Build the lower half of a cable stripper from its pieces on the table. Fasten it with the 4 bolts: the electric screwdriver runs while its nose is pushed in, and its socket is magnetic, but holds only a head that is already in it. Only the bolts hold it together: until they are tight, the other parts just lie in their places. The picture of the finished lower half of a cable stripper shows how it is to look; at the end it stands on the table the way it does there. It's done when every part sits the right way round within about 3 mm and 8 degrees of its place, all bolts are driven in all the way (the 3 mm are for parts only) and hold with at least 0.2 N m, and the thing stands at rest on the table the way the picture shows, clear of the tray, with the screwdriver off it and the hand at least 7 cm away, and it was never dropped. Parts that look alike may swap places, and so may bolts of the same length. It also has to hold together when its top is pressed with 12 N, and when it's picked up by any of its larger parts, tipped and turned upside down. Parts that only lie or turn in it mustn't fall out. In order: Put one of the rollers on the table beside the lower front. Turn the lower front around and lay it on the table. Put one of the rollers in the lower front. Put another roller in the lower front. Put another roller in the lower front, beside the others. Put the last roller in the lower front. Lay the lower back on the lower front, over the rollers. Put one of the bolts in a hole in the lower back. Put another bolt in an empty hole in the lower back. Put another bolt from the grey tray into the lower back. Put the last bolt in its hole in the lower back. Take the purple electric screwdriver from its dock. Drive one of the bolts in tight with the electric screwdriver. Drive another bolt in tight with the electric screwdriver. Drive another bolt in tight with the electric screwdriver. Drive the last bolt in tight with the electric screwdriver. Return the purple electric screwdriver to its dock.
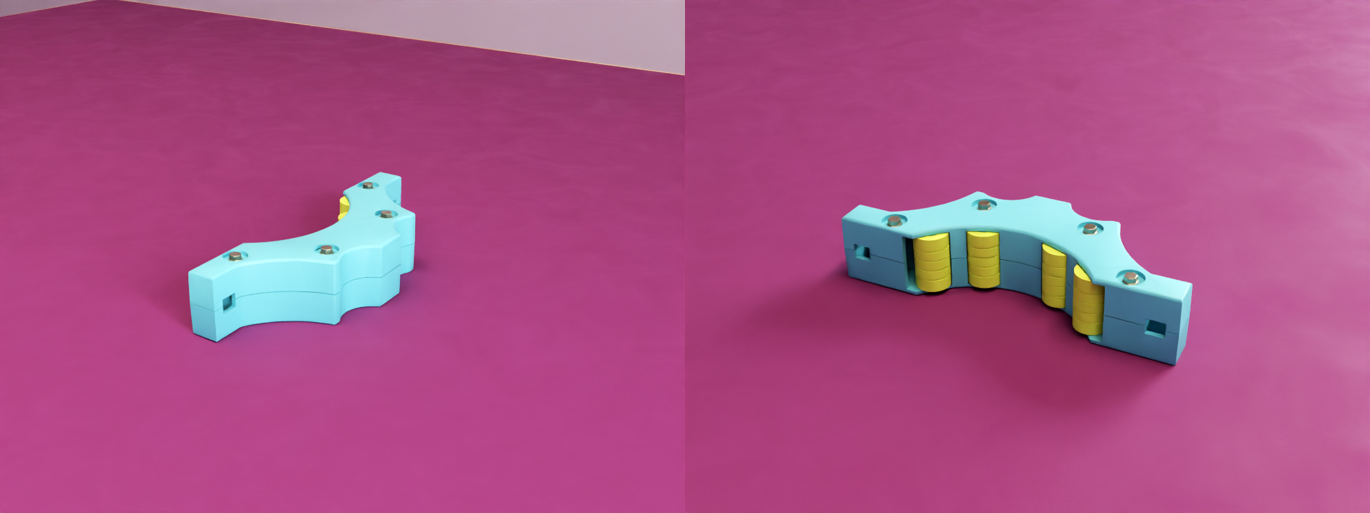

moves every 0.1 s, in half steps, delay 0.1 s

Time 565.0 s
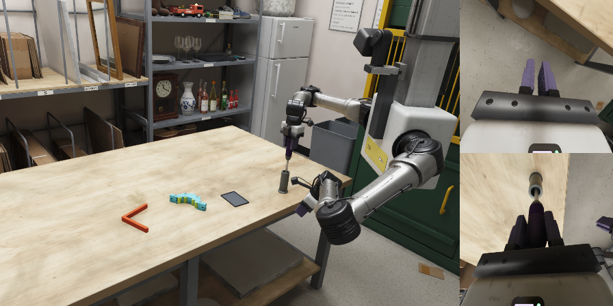C522 R577638641497600502566503425030e608601713 L582682565461588526550496587011e586632472

R498442500e494470497
R500458498
R500474498
R500488500
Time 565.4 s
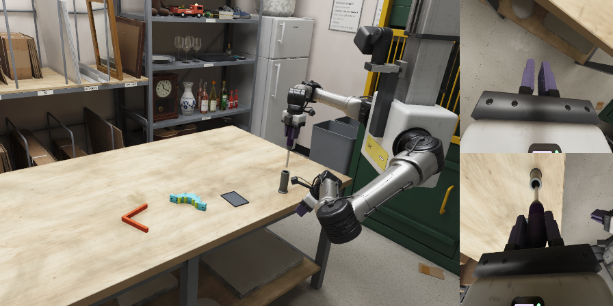C522 R577628641497600502566503425029e607595712 L582682565461588526550496587011e587631472

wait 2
R500500500
hold
B502497502
B506493507
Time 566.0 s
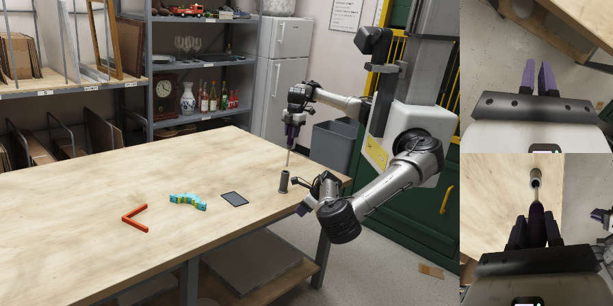C522 R577627641497600502566503425029e607594712 L582682565461588526550496587011e587631472

B511487514
B516480520
B521474526
B525469531
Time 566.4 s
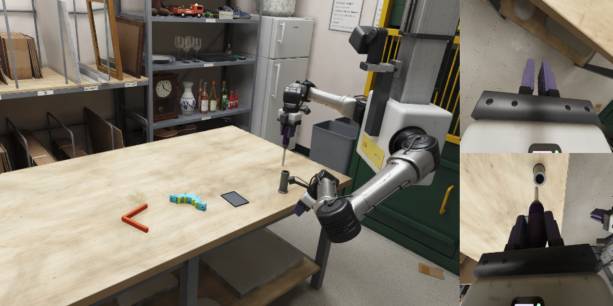C522 R570627642497600502569503427029e598594715 L578682566460588525546496589011e586631474

B528463536
B530457540
B532452544
B533447547
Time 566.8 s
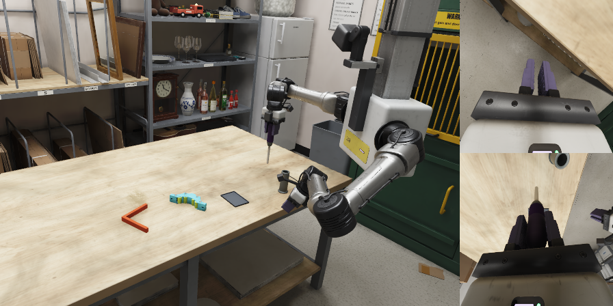C522 R552627646497600501576503435029e571594722 L567682572457588520537496593011e585631481

B533442550
B533439551
B531437552
B528436552
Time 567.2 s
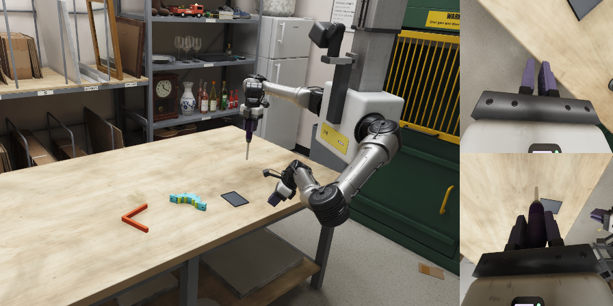C522 R527627653497600501585503447029e535594730 L553682582455588514523496597011e585631494

B525435552
B522436551
B519437549
B515441546
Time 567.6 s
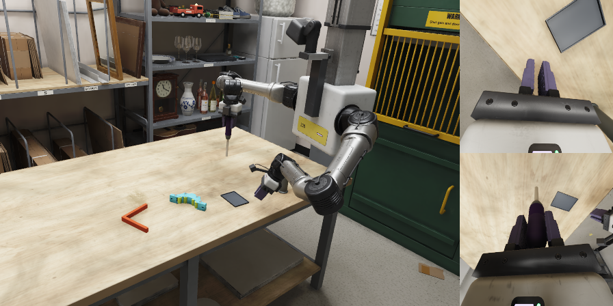C522 R503627659497600500592503461029e498594736 L540682592453588507507496600011e585631511

B512445543
B510450539
B507455534
B504462529
